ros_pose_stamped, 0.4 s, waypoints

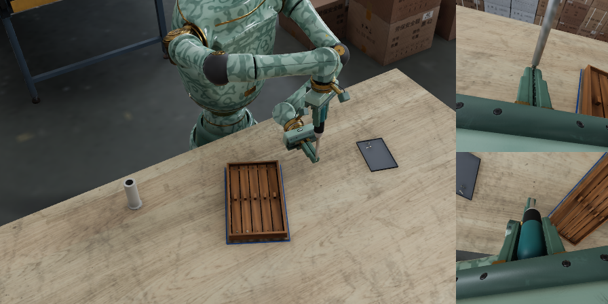R 575 -119 266, 0 0 -100, 13 -99 0, 31. L 563 -115 87, 92 -33 -18, -34 -94 1, 2. Base. Camera 1344 -1165 1374, -54 47 -69, 69 72 -5
right_pose: {position: {x: 0.5751, y: -0.1191, z: 0.2657}, orientation: {x: -0.998, y: -0.066, z: -0.002, w: 0.002}}
right_gripper: {position: 0.0312}
left_pose: {position: {x: 0.5632, y: -0.1148, z: 0.0873}, orientation: {x: 0.757, y: -0.131, z: 0.630, w: 0.112}}
left_gripper: {position: 0.0018}
base: {forward: 0.0000, left: 0.0000, turn_left: 0.000}

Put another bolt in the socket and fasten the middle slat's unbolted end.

right_pose: {position: {x: 0.5752, y: -0.1188, z: 0.2618}, orientation: {x: -0.993, y: -0.115, z: -0.002, w: 0.002}}
right_gripper: {position: 0.0000}
left_pose: {position: {x: 0.5630, y: -0.1148, z: 0.0874}, orientation: {x: 0.757, y: -0.131, z: 0.630, w: 0.112}}
left_gripper: {position: 0.0028}
base: {forward: 0.0000, left: -0.0001, turn_left: 0.000}
